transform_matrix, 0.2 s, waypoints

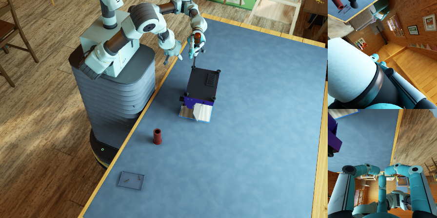R 307 192 994, 3 58 -82, -84 45 29, 13, tips 0 -15 132, 13 8 132, -13 8 132. L 436 88 1123, 23 -97 -1, 97 23 1, 20, tips 0 -20 140, 12 -12 155, -15 -8 155. Base. Camera 718 -947 2034, -24 57 -79, 92 40 1
right matrix: -0.537 -0.843 0.030 0.307 -0.680 0.453 0.577 0.192 -0.500 0.289 -0.816 0.994; gripper: 0.013; thumb: 0.000 -0.015 0.132; index: 0.013 0.008 0.132; middle: -0.013 0.008 0.132
left matrix: 0.011 0.973 0.231 0.436 0.013 0.230 -0.973 0.088 -1.000 0.014 -0.010 1.123; gripper: 0.020; thumb: 0.000 -0.020 0.140; index: 0.012 -0.012 0.155; middle: -0.015 -0.008 0.155
base: 0.000 0.000 0.000

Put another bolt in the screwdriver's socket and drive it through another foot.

right matrix: -0.535 -0.844 0.029 0.306 -0.681 0.451 0.577 0.193 -0.500 0.289 -0.816 0.995; gripper: 0.014
left matrix: 0.004 0.973 0.230 0.433 0.019 0.230 -0.973 0.089 -1.000 0.008 -0.018 1.123; gripper: 0.026; thumb: 0.008 -0.035 0.128; index: 0.012 -0.003 0.154; middle: -0.015 0.001 0.154
base: 0.000 0.001 0.000
